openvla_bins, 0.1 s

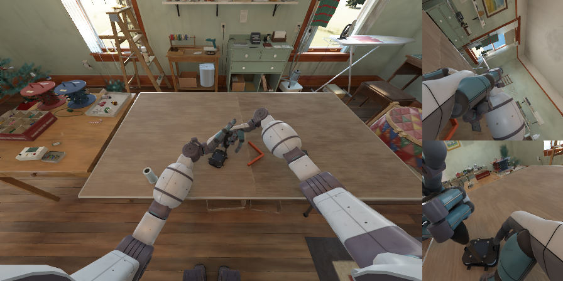R 110 40 835, -32 94 8, -84 -32 43, 46, tips 22 12 152, 21 103 153, 9 54 93. L 146 0 679, 93 16 -34, -35 70 -62, 0, tips 87 -116 98, 31 -47 92, 7 -43 84. Base. Head 0 50. Camera 1491, 0 -64 -77

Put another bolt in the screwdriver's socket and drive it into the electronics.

128 128 128 128 128 128 98 128 128 128 128 128 128 128 128 128 128 128 128 128 128 128 0 128 128 128 128 128 128 128 128 128 128 128 128 128 128
